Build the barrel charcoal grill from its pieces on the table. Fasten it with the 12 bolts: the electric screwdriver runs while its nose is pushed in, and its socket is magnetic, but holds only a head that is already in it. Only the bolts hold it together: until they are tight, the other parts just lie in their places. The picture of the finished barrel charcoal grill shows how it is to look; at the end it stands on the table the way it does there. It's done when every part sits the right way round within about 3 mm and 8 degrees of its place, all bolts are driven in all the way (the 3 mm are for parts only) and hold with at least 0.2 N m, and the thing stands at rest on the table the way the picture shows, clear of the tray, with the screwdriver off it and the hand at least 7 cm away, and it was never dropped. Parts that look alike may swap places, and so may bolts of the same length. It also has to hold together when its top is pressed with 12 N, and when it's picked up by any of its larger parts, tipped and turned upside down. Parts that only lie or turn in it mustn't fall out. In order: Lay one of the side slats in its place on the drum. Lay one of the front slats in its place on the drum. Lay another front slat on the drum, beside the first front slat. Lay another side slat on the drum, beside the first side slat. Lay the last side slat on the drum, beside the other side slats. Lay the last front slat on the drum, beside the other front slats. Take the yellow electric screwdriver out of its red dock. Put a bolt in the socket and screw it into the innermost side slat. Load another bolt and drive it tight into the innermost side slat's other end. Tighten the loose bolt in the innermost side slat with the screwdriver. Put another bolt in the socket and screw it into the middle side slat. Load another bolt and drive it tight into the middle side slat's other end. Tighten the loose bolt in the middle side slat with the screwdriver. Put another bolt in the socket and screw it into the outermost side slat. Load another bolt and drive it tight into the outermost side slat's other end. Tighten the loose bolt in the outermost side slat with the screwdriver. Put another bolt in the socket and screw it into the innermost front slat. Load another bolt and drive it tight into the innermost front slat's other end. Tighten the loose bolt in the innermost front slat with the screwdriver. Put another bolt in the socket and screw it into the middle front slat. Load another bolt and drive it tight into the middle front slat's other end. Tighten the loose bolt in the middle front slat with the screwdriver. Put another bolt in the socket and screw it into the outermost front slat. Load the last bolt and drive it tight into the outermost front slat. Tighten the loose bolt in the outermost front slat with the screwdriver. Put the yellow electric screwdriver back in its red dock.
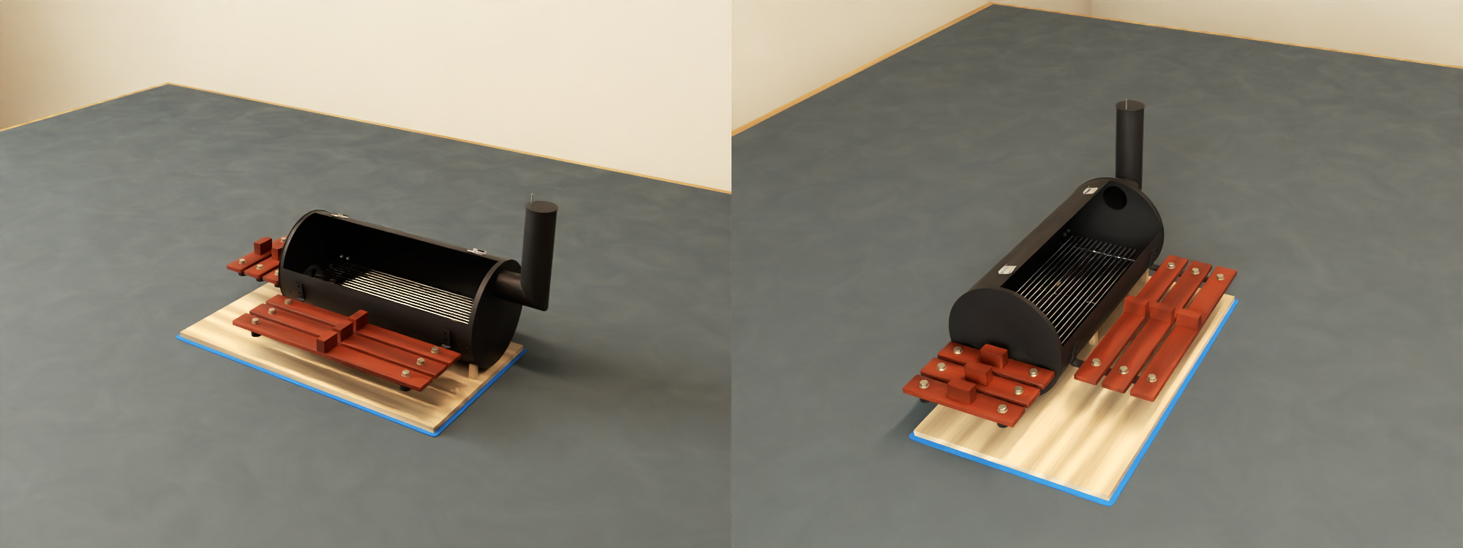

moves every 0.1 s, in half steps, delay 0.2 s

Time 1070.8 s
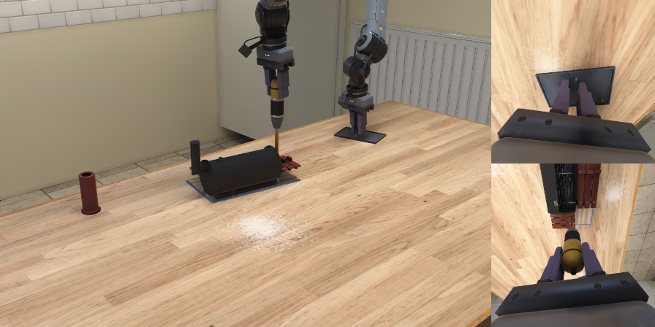C523 R522607625510599507436501577035e468495583 L594660699511599507438501578019e613540745

R501502498
R500502500
hold
R500500500
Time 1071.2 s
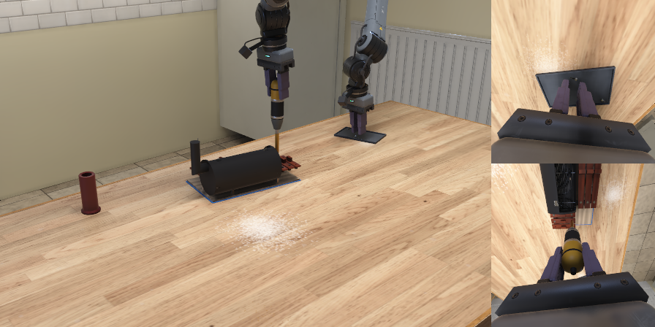C523 R522608625510599507436501577035e468495583 L594660699511599507438501578019e613540745

hold
hold
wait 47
L500504500
L500510500
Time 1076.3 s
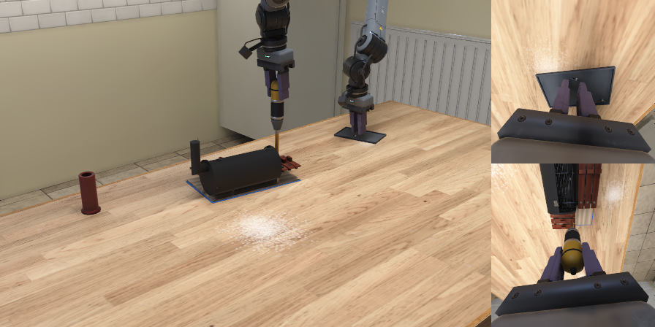C523 R522608625510599507436501577035e469495583 L594660699511599507438501578019e613540745

R497500501 L500512500
L500512500
R498500499 L502510501
R500500496 L500508500
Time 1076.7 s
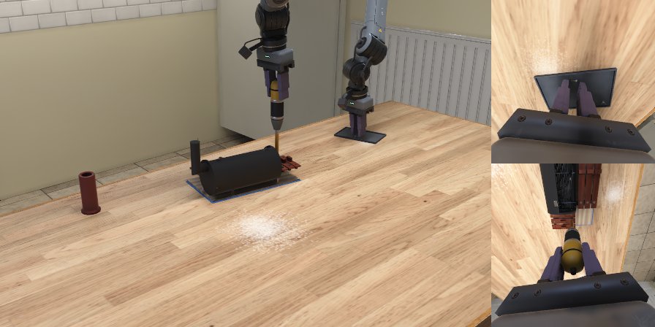C523 R522608625510599507436502577035e468495583 L595662699511599507438501578019e612540745

R501500496 L501506498
R503500497 L501504498500500500481
R504500501
hold
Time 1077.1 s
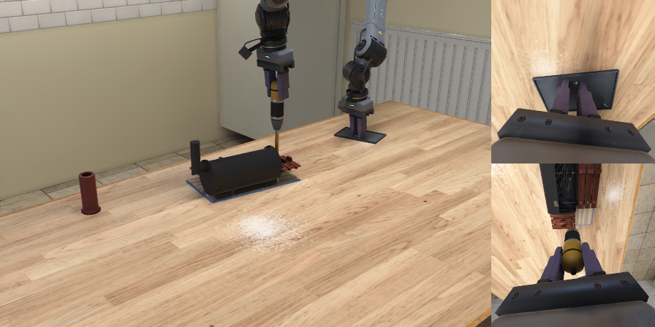C523 R522608625510599508436500577035e468495583 L595663699511599507438501578019e611541744

R501500503
R499500504 L501502498
R497500501
hold
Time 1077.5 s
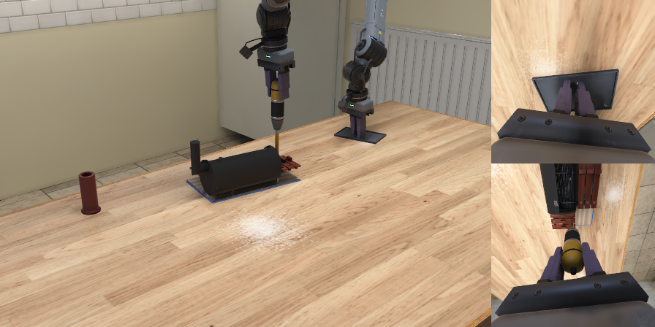C523 R522608625510599506436502577035e469495583 L594663699511599508438501578014e611541744

R499500497
hold
hold
hold
